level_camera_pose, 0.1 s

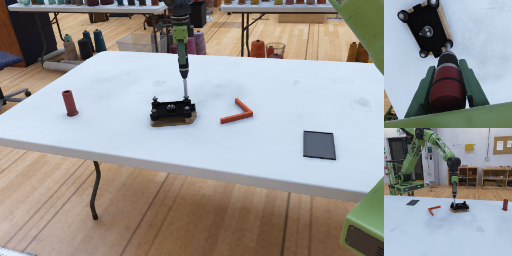R -62 447 1209, -1 100 0, 5 0 100, 38. Base. Camera 653, -3 52 85, 100 7 0
R485612552499600500505500600038 B500500500

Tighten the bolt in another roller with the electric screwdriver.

R485613552499600500505500600000
